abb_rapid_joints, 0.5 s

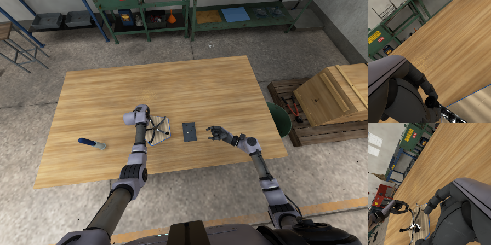R joints -14 25 100 100 -52 26, 400 -183 172, 0 100 0, 91 0 -42, 27, tips 15 18 125, 23 75 125, 5 44 74, -11 40 66, -27 38 59. L joints 26 -3 57 6 -43 -11, 633 213 65, 6 -4 -100, -98 16 -6, 4, tips 15 -31 124, 21 -58 126, 5 -44 66, -12 -42 58, -28 -39 53. Torso joints 563. Base. Camera 215 -7 890, 36 -4 -93, -12 -99 0
T_ROB_R: MoveAbsJ [-13.5,25.4,99.7,99.8,-51.6,25.9], vmax, fine, tool0;
T_ROB_R: g_MoveTo 26.8;
T_ROB_R: Set_thumb [14.5,17.7,124.6];
T_ROB_R: Set_index [23.0,75.1,125.5];
T_ROB_R: Set_middle [5.0,43.9,73.8];
T_ROB_R: Set_ring [-11.3,39.9,65.7];
T_ROB_R: Set_little [-27.0,37.6,59.0];
T_ROB_L: MoveAbsJ [26.1,-3.3,56.8,6.1,-43.0,-11.4], vmax, fine, tool0;
T_ROB_L: g_MoveTo 4.4;
T_ROB_L: Set_thumb [15.3,-31.3,124.1];
T_ROB_L: Set_index [21.4,-57.6,125.8];
T_ROB_L: Set_middle [5.0,-43.8,65.9];
T_ROB_L: Set_ring [-11.6,-42.0,58.0];
T_ROB_L: Set_little [-27.5,-39.4,52.6];
Set_torso [563.2];
Set_base [0.0,0.0,0.0];

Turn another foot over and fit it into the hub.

T_ROB_R: g_MoveTo 26.6;
T_ROB_R: Set_thumb [14.6,17.5,124.6];
T_ROB_R: Set_index [22.6,75.2,125.5];
T_ROB_R: Set_middle [5.0,43.9,74.0];
T_ROB_R: Set_ring [-11.5,40.1,65.0];
T_ROB_R: Set_little [-27.4,37.7,58.2];
T_ROB_L: MoveAbsJ [26.3,-3.4,55.2,6.2,-41.6,-11.6], vmax, fine, tool0;
T_ROB_L: g_MoveTo 1.8;
T_ROB_L: Set_thumb [15.8,-31.9,123.5];
T_ROB_L: Set_index [21.4,-57.2,125.4];
T_ROB_L: Set_middle [5.0,-43.8,65.8];
T_ROB_L: Set_ring [-11.5,-42.0,57.9];
T_ROB_L: Set_little [-27.1,-38.7,53.3];
